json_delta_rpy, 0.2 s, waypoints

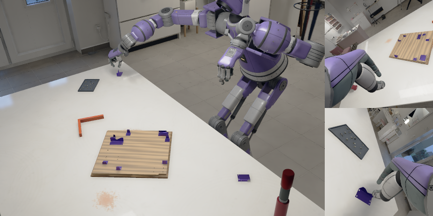R 558 -573 70, -15 -25 -95, 74 -67 6, 9, tips 15 29 124, 15 64 125, 7 43 75, -10 40 66. L 471 331 319, 0 0 -100, -97 -25 0, 5, tips 15 -32 124, 15 -62 125, 7 -44 74, -10 -41 66. Base. Camera 1308 1228 983, -43 -72 -55, -84 54 -6

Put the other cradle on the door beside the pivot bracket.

{"right": {"position": {"x": 0.9, "y": -4.0, "z": -0.6}, "rotation": {"roll": -0.4, "pitch": -0.3, "yaw": -0.2}, "thumb": {"thumb_x": 0.3, "thumb_y": 0.3, "thumb_z": -0.3}, "index": {"index_x": -0.2, "index_y": 0.3, "index_z": 0.0}, "middle": {"middle_x": 0.0, "middle_y": -0.1, "middle_z": 0.0}, "ring": {"ring_x": 0.0, "ring_y": 0.0, "ring_z": -0.3}}, "left": {"position": {"x": 0.1, "y": -0.1, "z": 0.3}, "thumb": {"thumb_x": 0.3, "thumb_y": 0.7, "thumb_z": 0.0}, "index": {"index_x": 0.0, "index_y": 0.1, "index_z": 0.0}, "middle": {"middle_x": 0.0, "middle_y": 0.1, "middle_z": 0.0}, "ring": {"ring_x": 0.0, "ring_y": -0.1, "ring_z": -0.5}}, "base": {"forward": 0.2, "left": 0.1, "turn_left": 0.0}}
